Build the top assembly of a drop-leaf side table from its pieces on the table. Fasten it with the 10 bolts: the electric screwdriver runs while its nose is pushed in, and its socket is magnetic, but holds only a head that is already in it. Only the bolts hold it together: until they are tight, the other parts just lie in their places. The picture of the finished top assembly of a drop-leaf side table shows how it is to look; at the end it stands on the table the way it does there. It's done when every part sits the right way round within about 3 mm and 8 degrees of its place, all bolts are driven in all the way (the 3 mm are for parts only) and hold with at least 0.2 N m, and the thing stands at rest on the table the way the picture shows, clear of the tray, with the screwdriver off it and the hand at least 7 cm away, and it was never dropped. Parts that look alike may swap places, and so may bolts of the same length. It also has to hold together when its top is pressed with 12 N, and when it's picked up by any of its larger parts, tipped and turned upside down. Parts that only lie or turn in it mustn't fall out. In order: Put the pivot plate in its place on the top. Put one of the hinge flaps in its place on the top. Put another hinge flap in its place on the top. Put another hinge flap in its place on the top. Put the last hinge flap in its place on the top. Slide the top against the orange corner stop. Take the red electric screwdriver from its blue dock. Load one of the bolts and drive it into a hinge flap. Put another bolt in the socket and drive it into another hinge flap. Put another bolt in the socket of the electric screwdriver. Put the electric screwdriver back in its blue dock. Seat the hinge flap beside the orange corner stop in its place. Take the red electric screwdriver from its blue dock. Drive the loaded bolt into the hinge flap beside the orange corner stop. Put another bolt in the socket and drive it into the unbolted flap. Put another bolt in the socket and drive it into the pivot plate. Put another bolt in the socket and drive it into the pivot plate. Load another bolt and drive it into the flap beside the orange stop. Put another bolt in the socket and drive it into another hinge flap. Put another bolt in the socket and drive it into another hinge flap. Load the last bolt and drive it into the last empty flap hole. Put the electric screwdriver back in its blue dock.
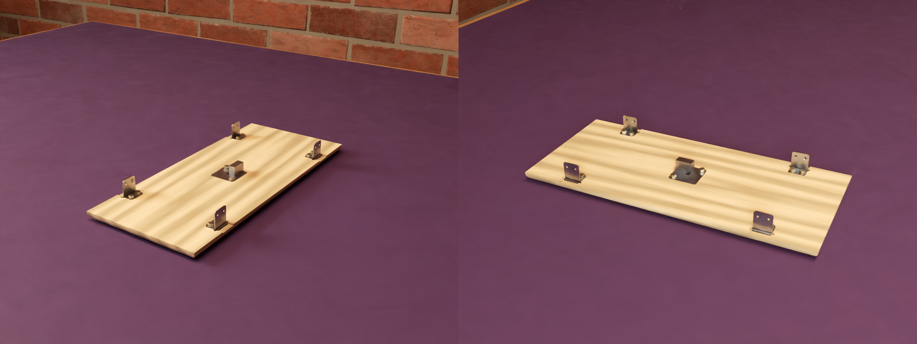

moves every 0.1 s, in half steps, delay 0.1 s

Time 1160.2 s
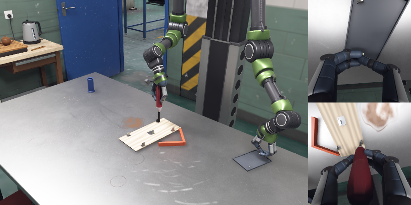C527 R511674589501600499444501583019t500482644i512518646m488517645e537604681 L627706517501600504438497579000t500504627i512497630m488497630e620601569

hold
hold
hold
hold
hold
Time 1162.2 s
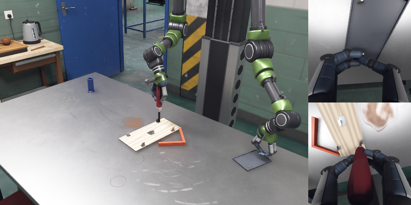C527 R511674589501600499444501583019t500482644i512519645m488517645e537604681 L627706517501600504438497579000t500504627i512497630m488497630e620601569

hold
hold
hold
hold
hold
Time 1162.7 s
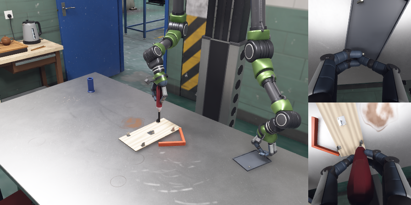C527 R511674589501600499444501583019t500482644i512519645m488517645e537604681 L627706517501600504438497579000t500504627i512497630m488497630e620601569

hold
L499498502
R502510507 L489496504499502502500
R500506506 L481494507499502504500
R499502502504500498500 L471494509498502506500
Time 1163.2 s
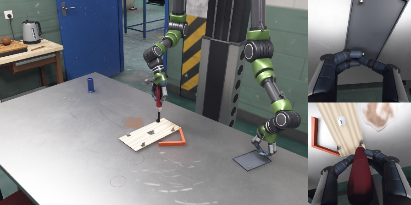C527 R511674589501600499444501583019t500482644i512519645m488517645e537604681 L626706517500600504438497579000t500504627i512497630m488497630e620601569

R497500495510500498500 L467494511496502507500
R493500481518500494500 L461492512496504507500
R490502468526500491500 L456490515495506509500
R488506458534500487500 L451490514495506512500
R485510453540500487500 L449490517495506512500
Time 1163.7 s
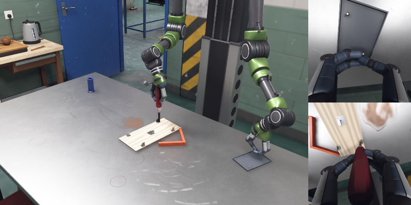C527 R510674586504599509444495583019t500482644i512519646m488517645e534605675 L619705519495600501441496580000t500504627i512497630m488497630e618602574

R483514452543500487500 L447490516495504512500
R482518453542500488500 L446490517495504512500
R484518457539500488500 L445490519494504513500
R487518463533500489500 L443490517494506513500
R489510470526500491500 L442490519494506513500
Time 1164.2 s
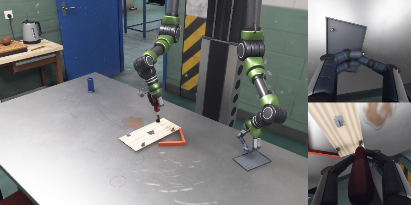C527 R507676576512593536443477579019t500482644i512519646m488517645e523603651 L608703522487599498444494582000t500504627i512497630m488497630e615604581

R493500478522500493500m500486496 L442488516494506513500
R497484485514500493500 L443490517494506513500
R500468487505504494500 L442490516494506513500
R511458483493510489500i500482494m500485495 L443490517495506512500
R524458481486520480500 L446488517495506512500
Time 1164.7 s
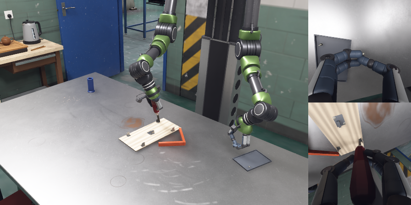C527 R506675572518587546442471577019t500482644i512519646m488518646e518599637 L596701524479598495448493585000t500504627i512497630m488497630e614605586

R543472474476534469500 L446488517495506512500
R558488466467546459500i500482493m500485494 L446490520494506513500
R573504460459554449500 L446490520494506513500
R582512457454560443500 L449490520495504512500
R584516456453564441500 L455490519497504510500
